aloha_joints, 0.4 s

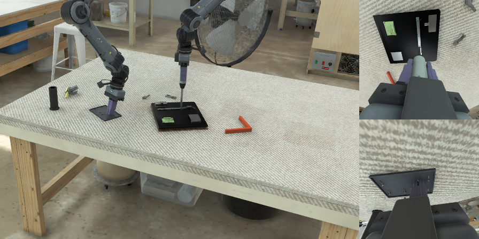R joints 17 44 -96 85 -21 -55 14, 137 -316 779, 2 -29 -96, 100 7 0, 2. L joints 70 1 -122 88 -58 -19 43, 320 -17 958, 1 0 -100, -71 70 0, 35. Torso joints 682. Base. Camera 1672 -1291 1663, -65 61 -45, 66 75 6
[1.227, 0.010, -2.130, 1.544, -1.008, -0.339, 0.754, 0.37, 0.290, 0.775, -1.673, 1.486, -0.374, -0.962, 0.251, 0.02, 0.682, 0.000, 0.000, 0.000]

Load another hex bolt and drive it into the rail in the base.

[1.226, 0.014, -2.131, 1.545, -1.006, -0.340, 0.751, 0.00, 0.290, 0.770, -1.677, 1.478, -0.366, -0.960, 0.249, 0.00, 0.682, 0.000, 0.000, 0.000]
